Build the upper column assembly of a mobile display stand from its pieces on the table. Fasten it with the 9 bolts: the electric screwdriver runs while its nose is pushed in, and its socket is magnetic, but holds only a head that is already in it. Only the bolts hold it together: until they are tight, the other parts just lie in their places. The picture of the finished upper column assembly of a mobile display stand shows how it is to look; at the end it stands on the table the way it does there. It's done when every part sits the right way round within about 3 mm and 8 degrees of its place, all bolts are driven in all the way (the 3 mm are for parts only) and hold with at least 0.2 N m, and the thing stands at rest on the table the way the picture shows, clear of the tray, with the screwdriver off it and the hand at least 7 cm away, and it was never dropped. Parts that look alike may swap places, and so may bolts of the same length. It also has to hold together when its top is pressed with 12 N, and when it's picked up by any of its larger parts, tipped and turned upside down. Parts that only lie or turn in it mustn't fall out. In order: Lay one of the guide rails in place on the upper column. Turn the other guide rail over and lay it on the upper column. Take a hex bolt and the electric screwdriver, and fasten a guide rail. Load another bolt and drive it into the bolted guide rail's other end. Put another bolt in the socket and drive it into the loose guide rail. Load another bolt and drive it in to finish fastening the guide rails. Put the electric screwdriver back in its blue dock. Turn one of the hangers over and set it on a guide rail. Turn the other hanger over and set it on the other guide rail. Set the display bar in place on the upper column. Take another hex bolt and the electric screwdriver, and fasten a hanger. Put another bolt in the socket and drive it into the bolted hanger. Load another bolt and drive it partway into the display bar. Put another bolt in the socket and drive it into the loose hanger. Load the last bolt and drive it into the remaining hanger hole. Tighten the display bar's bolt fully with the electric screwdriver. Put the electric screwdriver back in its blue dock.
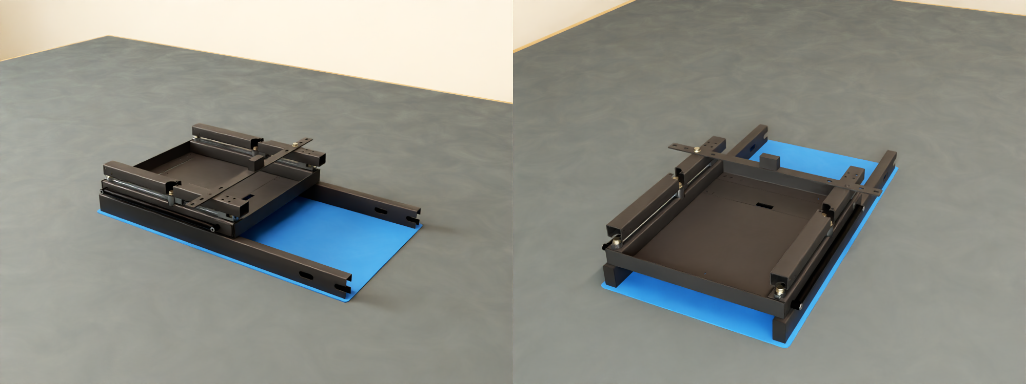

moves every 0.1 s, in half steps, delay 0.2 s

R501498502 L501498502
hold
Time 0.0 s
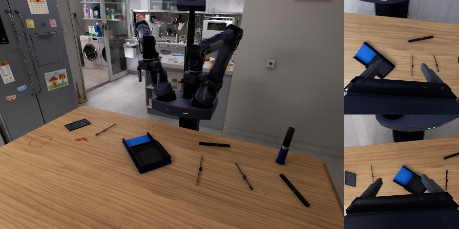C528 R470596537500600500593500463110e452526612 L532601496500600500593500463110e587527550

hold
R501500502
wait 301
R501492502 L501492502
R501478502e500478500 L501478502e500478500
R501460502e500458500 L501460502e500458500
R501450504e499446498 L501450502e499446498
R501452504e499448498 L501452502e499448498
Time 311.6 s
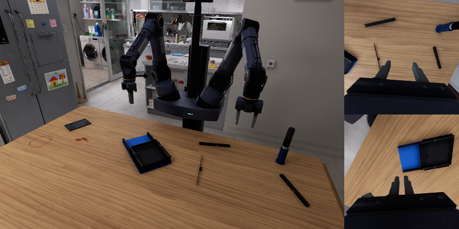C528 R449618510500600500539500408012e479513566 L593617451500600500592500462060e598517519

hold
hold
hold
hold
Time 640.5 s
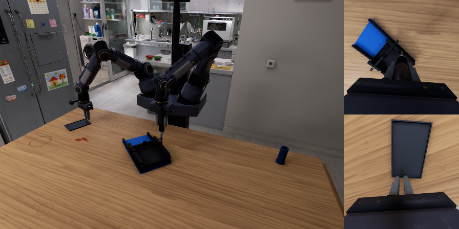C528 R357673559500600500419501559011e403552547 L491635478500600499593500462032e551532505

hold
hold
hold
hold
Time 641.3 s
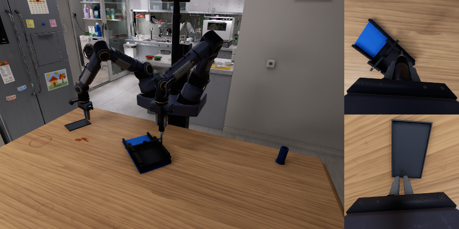C528 R357673559500600500419501559011e403552547 L491635478500600499593500462032e551532505

R498504499
R495508497
R493514496
R492516494
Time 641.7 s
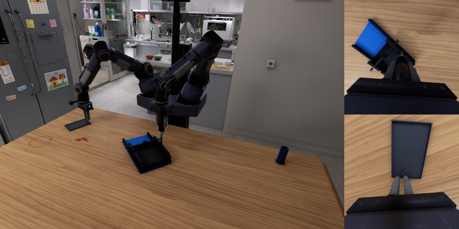C528 R356674559500600500419501559011e403553547 L491635478500600499593500462032e551532505

R493518496
R495516497
R498512499
R500508500e502512491
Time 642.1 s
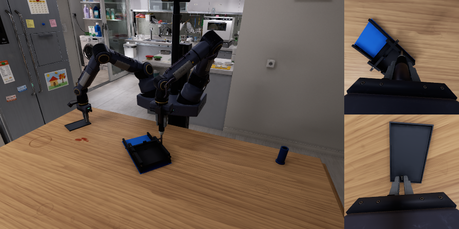C528 R355677557501600500419501559011e401556546 L491635478500600499593500462032e551532505

R502504501
R502502501
hold
hold
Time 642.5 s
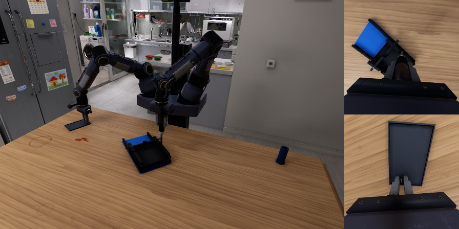C528 R354679557500600500419500559011e401559545 L491635478500600499593500462032e551532505

R502502501500500500489
hold
hold
hold
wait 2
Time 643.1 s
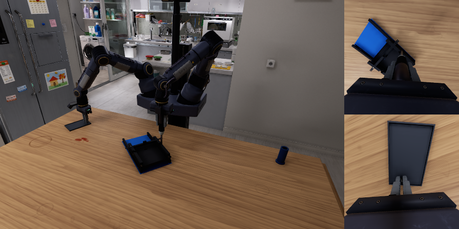C528 R354679557500600500419500559006e401559545 L491635478500600499593500462032e551532505

R502502499
R499500496
R495500491
R493500490
R493502490
hold
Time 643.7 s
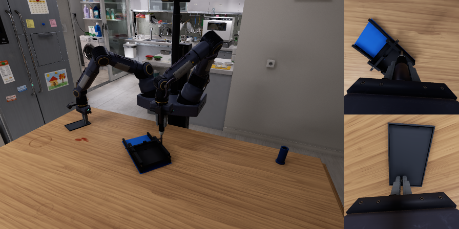C528 R353679556500600500419500559006e401559544 L491635478500600499593500462032e551533505

R499502498500500500514
R499502498500500500504
hold
hold
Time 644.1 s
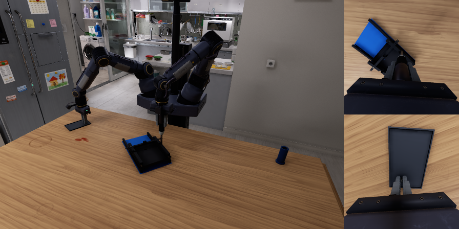C528 R353679555501600500420500559006e401560544 L491635478500600499593500462032e551533505

R502502506
R507500509
R512500513
R513502515
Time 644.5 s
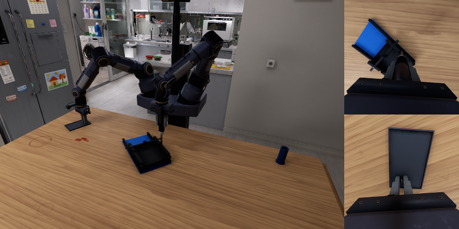C528 R352679555500600500419500559010e401560544 L491635478500600499593500462032e551533505

R510502514
R507502509500500500500
hold
R503502503500500500490
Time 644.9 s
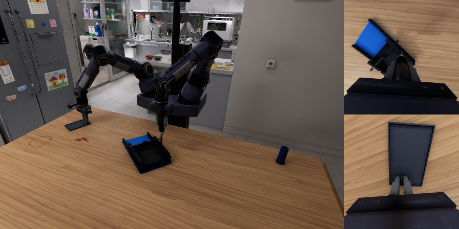C528 R354679557500600500419500559010e401559545 L491635478500600499593500462032e551532505

hold
hold
hold
hold
hold
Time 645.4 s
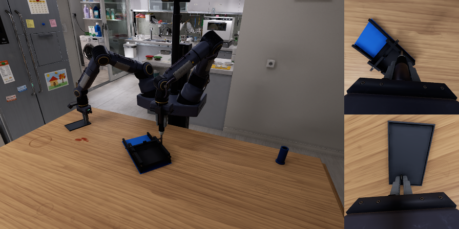C528 R354679558500600500419500559002e401558545 L491635478500600499593500462032e551532505

hold
hold
hold
hold
hold
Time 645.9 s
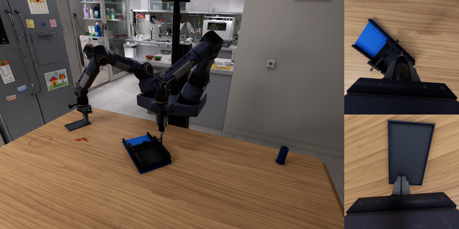C528 R354679558500600500419500559002e401558545 L491635478500600499593500462032e551532505

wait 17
R502500499500500500509
R502492499
R502482499
R505466496499498498500
R514454492496492495500
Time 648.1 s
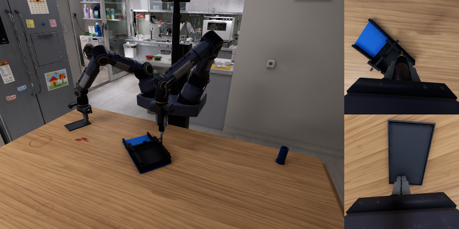C528 R354679558500600500419500559002e402557545 L491635478500600499593500462032e551533505

R534452480490482488500
R554460469484472481509
R572474453480462474500
R583484446477456471500
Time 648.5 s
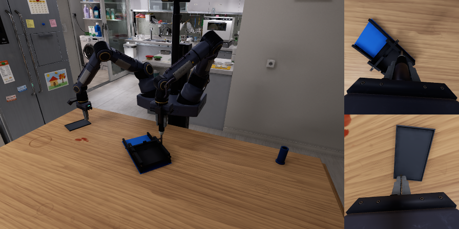C528 R357671556504600497416505554002e404552547 L491635478500600499593500462032e551532505

R590488442472452468500 L503508503
R594486443471450469500
R592484443469452469500 L503506503
R592484443465454470500
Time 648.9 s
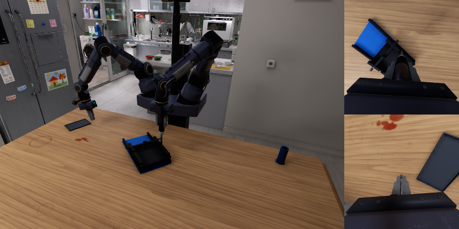C528 R376667543529594485407532519002e403546553 L491636478500600499593500462032e551533505

R590482442461458471500
R592482441456460475500e481512507
R591482446454462476500
R591482448452464476500
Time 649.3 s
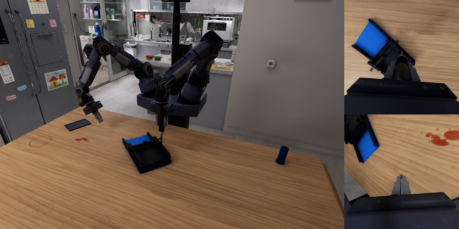C528 R394663531553581476416549479002e400547555 L491635478500600499593500462032e551532505

R589480448452466476500
R589478446450468477500
R586478445446472478500
R590478444442476479500
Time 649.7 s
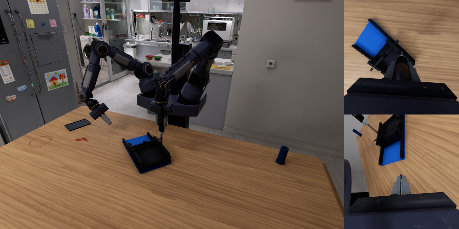C528 R411660521571563468432549446002e396551556 L491635478500600499593500462032e551532505

R588480444443480481500
R588480444441482481500
R583480446443484483500e488560478
R570480454448488483500
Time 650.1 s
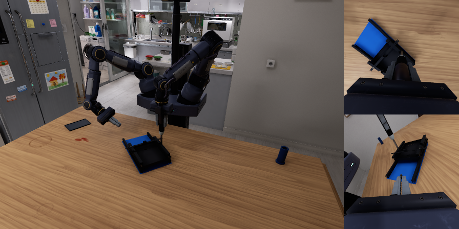C528 R431655508586534462452528416002e390563554 L491635478500600499593500462032e551532505

R556484464459490487500
R537490477473494491500
R520494488486496496500
hold
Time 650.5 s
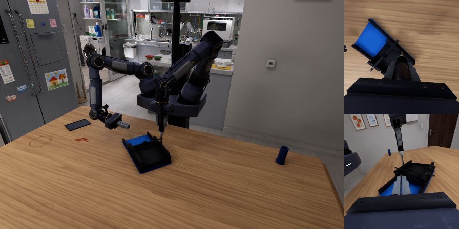C528 R444652499592512462462502408002e389573550 L491635478500600499593500462032e551533505

hold
hold
hold
hold
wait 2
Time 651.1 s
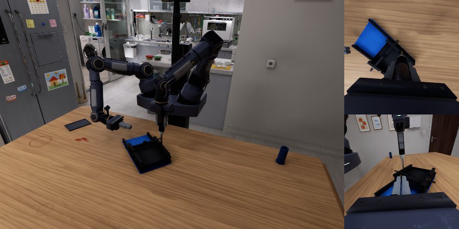C528 R446651498592509463463500407002e389573550 L491635478500600499593500462032e551533505

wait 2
L503500503
L503492503
L503476503
L501460502
L493444504
L482440509
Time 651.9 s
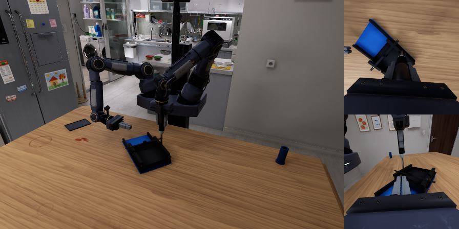C528 R445652498592509463463500407002e389573550 L491634478500600500593500462032e551532506

L463446517
L441456527
L424462534
L414462541
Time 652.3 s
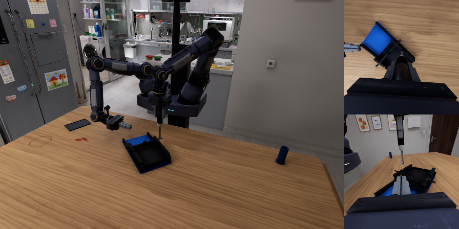C528 R446651498592509463463500407002e389573550 L487623480500600500593500462032e551529510

L414464543
L413464545
L414468541e439512496
L421474537
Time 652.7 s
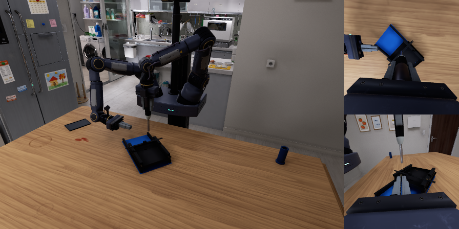C528 R446651498592509463463500407002e389573550 L468614488500600500593500462032e537529510

L434488531
L449502527
L466510518
L480510512
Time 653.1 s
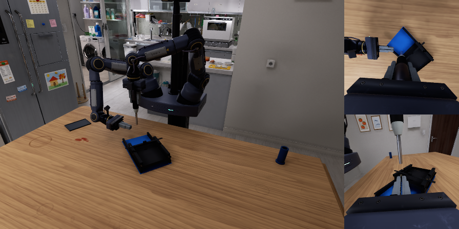C528 R445651498592509463463500407002e389573550 L452611495500600500593500462032e526532510

L491504505
L499500502
hold
hold
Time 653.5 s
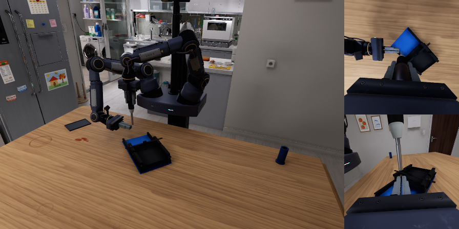C528 R445651498592509463463500407002e389573550 L448613497500600500593500462032e523533510

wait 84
L501498502
L495498504
L490500507
L488502508
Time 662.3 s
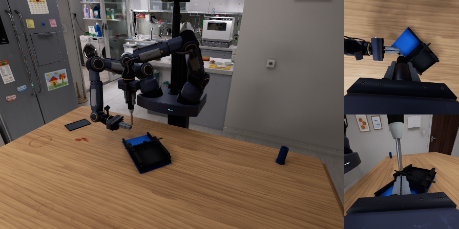C528 R445651498592509463463500407002e389573550 L447613497500600500593500462032e522533510

L487502506
L491504505
R502498501 L497506503
L502504501
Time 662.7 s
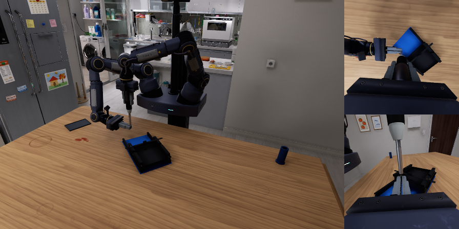C528 R445651498592509463463500407002e389573550 L444614498500600500593500462032e519534510

L504502501
L504504501
L505506503
L505508503
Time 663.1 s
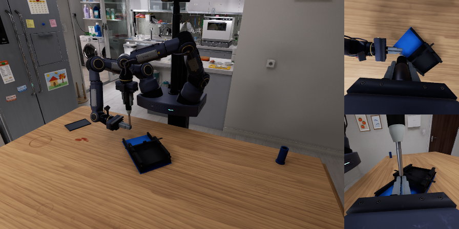C528 R445652498592510463463500407003e389573550 L444615498500600500593500462032e519534510

L505508503
L504508501
hold
hold
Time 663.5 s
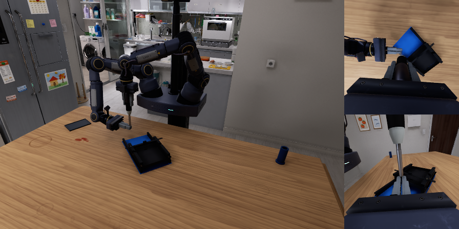C528 R445652498592510463463500407003e389573550 L444616499500600500593500462032e519534510

hold
hold
hold
L501498502
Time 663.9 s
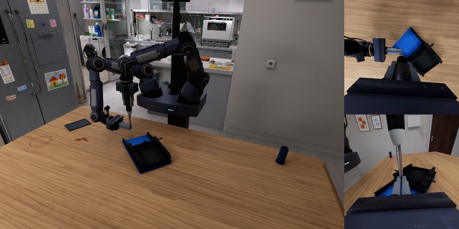C528 R445652498592510463463500407002e389573550 L445616498500600500593500462032e519535510

L501496502
L501496502
hold
hold
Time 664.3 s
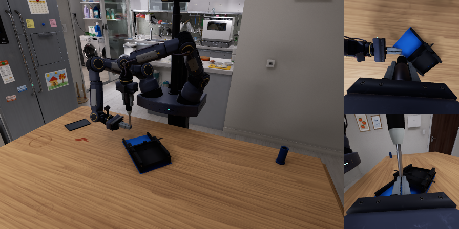C528 R445652498592510463463500407002e389573550 L444616498501600500593499462032e519534510

hold
hold
hold
hold
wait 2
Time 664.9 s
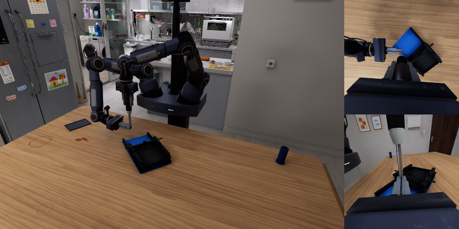C528 R445652498592510463463500407002e389573550 L444616498501600500593499462032e519534510

hold
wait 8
R502498501498500501514
R502498501498500501511
R502498501500500500500
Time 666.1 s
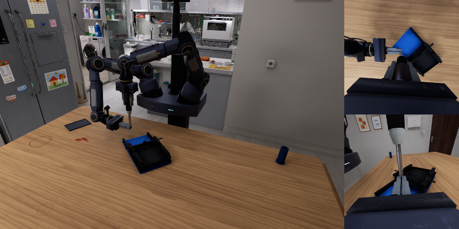C528 R445652498592510463463500407002e389573550 L444616498501600500593499462032e519534510

hold
R501498502 L504496501
R493498504 L512494497
R482498509 L521492492
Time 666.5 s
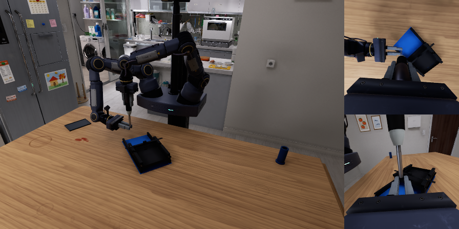C528 R445651498592509463463499407013e389573550 L444616499500600500593500462032e519535510

R467494515499500504500 L538492481
R456490521498498509500 L557494474
R456480527498494523500 L574500467e559490488
R457472533497490540500 L587508461
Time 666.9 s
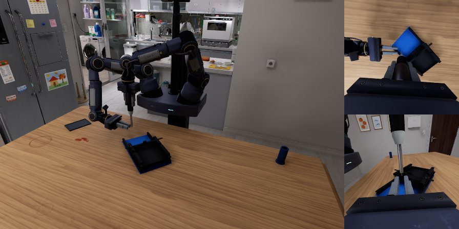C528 R440651501592511463463498407013e388571553 L450616496500600500593500462032e525532510

R465460532495488557500 L592512458
R472452533495484570500 L594514457
R472446535496482576500 L592516458
R471448537498480575500 L583520462
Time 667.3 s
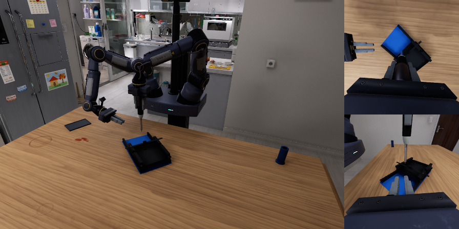C528 R431645507587539468472486405013e396548560 L467618487500600500593500462032e539530508

R467446538500474575500 L569524466
R468446536504470574500 L549524476
R467444536508466573500 L531518485
R465442539512464572500 L519510493
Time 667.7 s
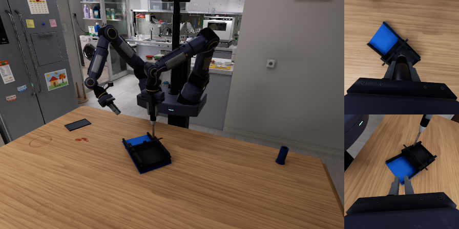C528 R425634514559578479498476403013e414525572 L482623480500600500593500462032e548530508

R467442536512466567500 L508502498
R469446531512470559500 L502500501
R476460525510478545500 L501498502
R484474517509486531500
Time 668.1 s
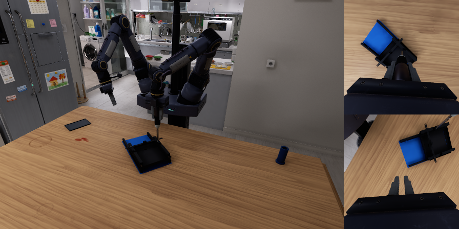C528 R418622521518598494530489405013e427515585 L486625478500600500593500462032e549530508

R492488508504492515500
hold
hold
hold
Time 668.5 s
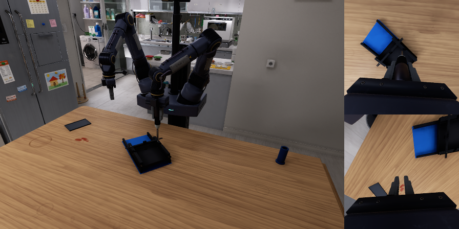C528 R415618524500600499540499408013e429514587 L486625478500600500593500462032e549530508

hold
hold
hold
R501498502
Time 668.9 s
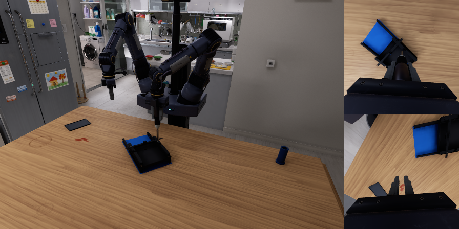C528 R415618524500600499540499408013e429514587 L486625478500600500593500462032e549530508

hold
hold
hold
hold
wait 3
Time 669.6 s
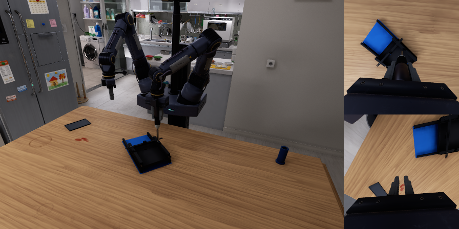C528 R415618524500600500540499408013e429514587 L486625478500600500593500462032e549530508

hold
hold
hold
hold
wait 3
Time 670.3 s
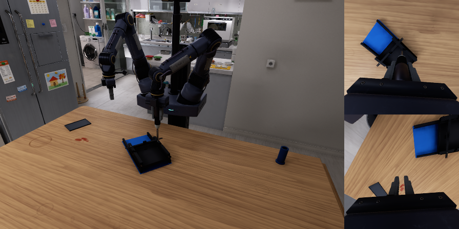C528 R415618524500600500540499408013e429514587 L486625478500600500593500462032e549530508

hold
hold
hold
hold
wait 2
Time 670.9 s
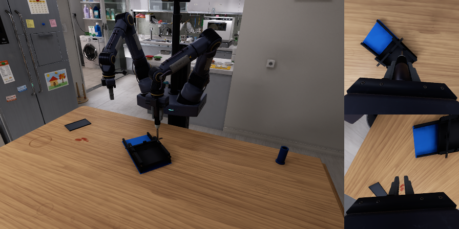C528 R415618524500600500540499408013e429514587 L486625478500600500593500462032e549530508

hold
hold
hold
hold
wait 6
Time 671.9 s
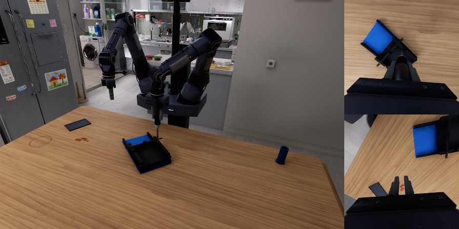C528 R415618524500600500540499408013e429514587 L486625478500600500593500462032e549530508

hold
hold
hold
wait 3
L507500504
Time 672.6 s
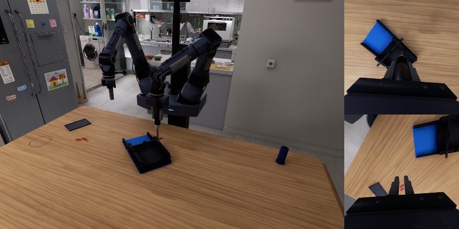C528 R415618524500600500540499408013e429514587 L486625478500600500593500462032e549530508

L514506506
L516514506
L511522503
L507522502e502512485
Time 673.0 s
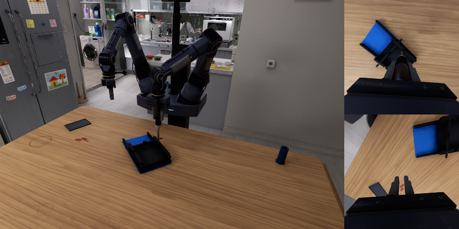C528 R415618524500600500540499408013e429514587 L488627479500600500593500462032e550530508

L505518503
L502508501
L501502502
hold
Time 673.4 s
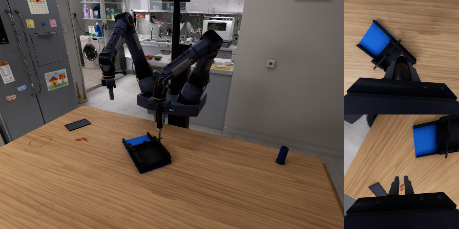C528 R415618524500600500540499408013e429514587 L488631479500600500593500462032e550531506

L501500502
L501500502
L501500502
L501500502
